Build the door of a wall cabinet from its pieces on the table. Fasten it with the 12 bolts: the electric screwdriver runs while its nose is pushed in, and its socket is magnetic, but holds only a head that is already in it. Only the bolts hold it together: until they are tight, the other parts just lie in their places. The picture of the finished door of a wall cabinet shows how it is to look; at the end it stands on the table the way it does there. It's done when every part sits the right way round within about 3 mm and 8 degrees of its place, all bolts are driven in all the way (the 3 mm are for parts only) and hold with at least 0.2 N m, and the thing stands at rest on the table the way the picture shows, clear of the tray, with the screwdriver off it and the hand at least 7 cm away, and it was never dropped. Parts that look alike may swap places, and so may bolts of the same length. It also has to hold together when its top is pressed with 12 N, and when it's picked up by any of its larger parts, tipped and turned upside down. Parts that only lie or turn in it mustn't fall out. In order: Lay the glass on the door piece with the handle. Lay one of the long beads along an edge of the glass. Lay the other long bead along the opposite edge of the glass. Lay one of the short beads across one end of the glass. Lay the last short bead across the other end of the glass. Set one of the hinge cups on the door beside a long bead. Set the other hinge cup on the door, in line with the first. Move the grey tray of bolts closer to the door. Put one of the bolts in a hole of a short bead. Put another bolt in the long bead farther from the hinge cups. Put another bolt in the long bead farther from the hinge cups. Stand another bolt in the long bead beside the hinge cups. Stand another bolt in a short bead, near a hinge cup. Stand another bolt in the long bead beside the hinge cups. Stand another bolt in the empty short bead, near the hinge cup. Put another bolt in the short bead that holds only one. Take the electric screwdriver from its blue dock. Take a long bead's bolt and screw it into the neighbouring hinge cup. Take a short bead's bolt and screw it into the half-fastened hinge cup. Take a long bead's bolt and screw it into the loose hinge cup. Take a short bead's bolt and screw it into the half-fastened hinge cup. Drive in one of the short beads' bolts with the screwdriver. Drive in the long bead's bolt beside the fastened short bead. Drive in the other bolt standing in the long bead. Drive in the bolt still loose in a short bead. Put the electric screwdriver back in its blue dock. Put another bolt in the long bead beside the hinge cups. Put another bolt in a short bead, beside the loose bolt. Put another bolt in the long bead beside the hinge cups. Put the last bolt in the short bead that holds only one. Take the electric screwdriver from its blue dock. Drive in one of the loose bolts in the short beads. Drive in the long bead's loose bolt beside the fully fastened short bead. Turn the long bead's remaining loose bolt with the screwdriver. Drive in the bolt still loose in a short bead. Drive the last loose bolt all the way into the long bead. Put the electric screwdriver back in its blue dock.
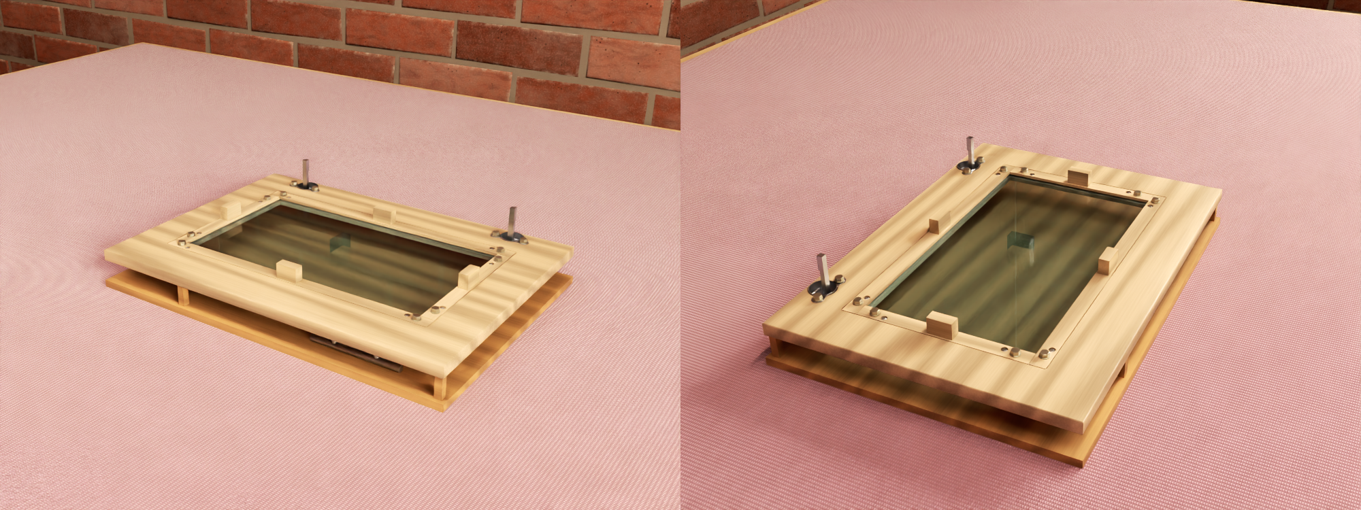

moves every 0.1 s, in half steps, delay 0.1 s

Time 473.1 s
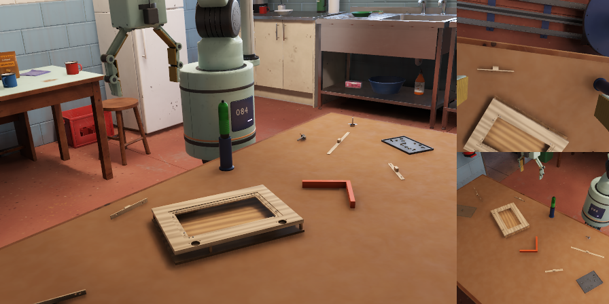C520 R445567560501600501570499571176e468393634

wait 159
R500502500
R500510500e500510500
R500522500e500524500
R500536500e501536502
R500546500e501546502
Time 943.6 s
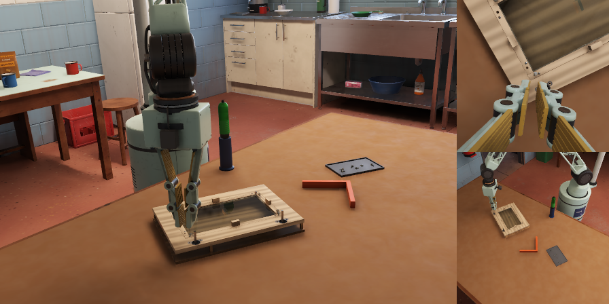C520 R471618477500600496597499476011e460449563

R533478499499486504500
R551474497496478509500
R568472497495472512500
R579476493496468514500
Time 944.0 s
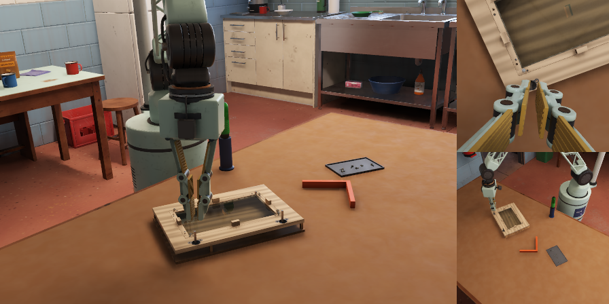C520 R479613476496600494599503488011e465448565

R579480493498468513500
R577482494498468513500
R577484498496468514500
R581480499496466516500
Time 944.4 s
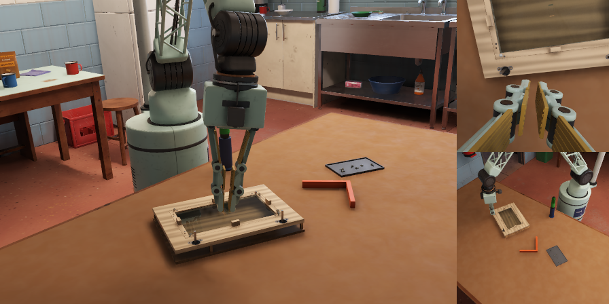C520 R499608475487599489598515515011e480448569

R579480500496468516500
R577484500496470516500
R577486507496468516500
R578486511494468516500
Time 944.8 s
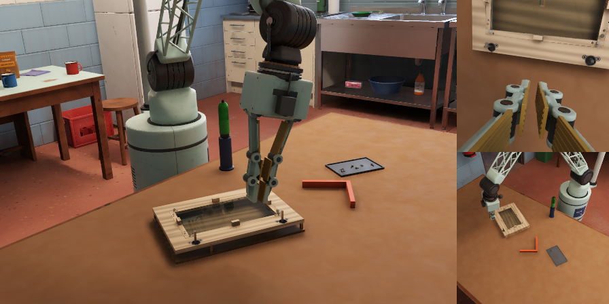C520 R516605476478596483589527537011e493449573

R574486512495468518500
R572488512495468518500
R572490512495470518500
R570490517495470518500
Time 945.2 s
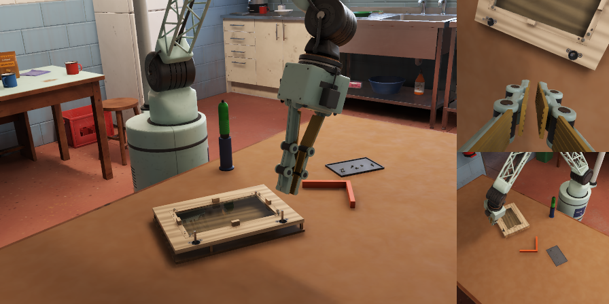C520 R532602478470592474573540556011e505450578

R570490519494470521500
R568488520494470521500
R567490522494470521500
R561494524494472521500
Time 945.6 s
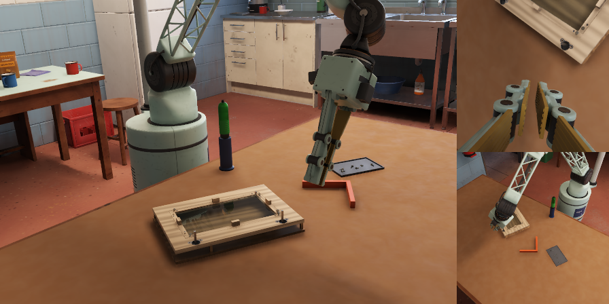C520 R545600482464586464555551567011e514452583

R559498531494472523500
R558498535494470523500
R556500536494470523500
R556500534494472523500
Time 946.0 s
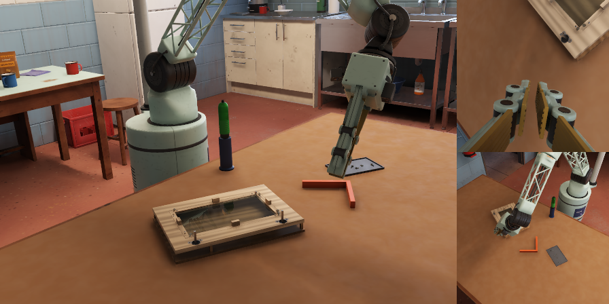C520 R557599489460578452530560574011e525454590

R553504532494474523500
R547502534494472523500
R546502537494472523500
R545502541494472523500
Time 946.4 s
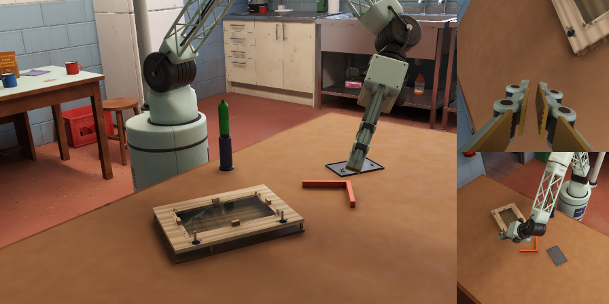C520 R568599496458569441503566575011e535457597

R544508543494474523500
R538508545494474523500
R538508545494472523500
R537506548494472523500
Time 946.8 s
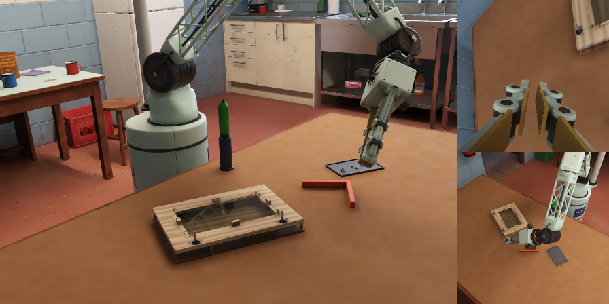C520 R578601507461558428473567569011e546460606

R537508549494474523500
R535512550494474523500
R532516553495474524500
R530518554493472525500
